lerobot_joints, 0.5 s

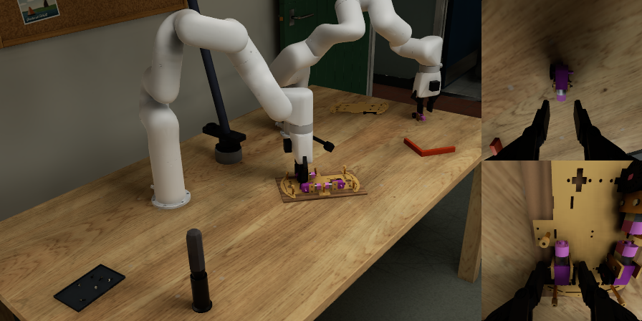R joints 65 13 -12 137 5 31 0, 325 12 40, 0 -1 -100, 75 -66 1, 50. L joints 6 45 -63 110 48 58 -111, 416 727 70, 0 0 -100, 52 85 0, 36. Camera 1227 -1187 815, -63 64 -44, 73 68 -6
{"right_j1.pos": 65.0, "right_j2.pos": 13.1, "right_j3.pos": -12.3, "right_j4.pos": 136.6, "right_j5.pos": 4.7, "right_j6.pos": 30.8, "right_j7.pos": 0.2, "right_grip.pos": 56, "left_j1.pos": 6.1, "left_j2.pos": 45.0, "left_j3.pos": -63.0, "left_j4.pos": 109.6, "left_j5.pos": 48.3, "left_j6.pos": 57.7, "left_j7.pos": -110.7, "left_grip.pos": 41}

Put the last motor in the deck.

{"right_j1.pos": 65.0, "right_j2.pos": 13.1, "right_j3.pos": -12.3, "right_j4.pos": 136.5, "right_j5.pos": 4.7, "right_j6.pos": 30.9, "right_j7.pos": 0.2, "right_grip.pos": 56, "left_j1.pos": 4.3, "left_j2.pos": 48.0, "left_j3.pos": -60.0, "left_j4.pos": 109.8, "left_j5.pos": 51.8, "left_j6.pos": 55.1, "left_j7.pos": -113.4, "left_grip.pos": 41}
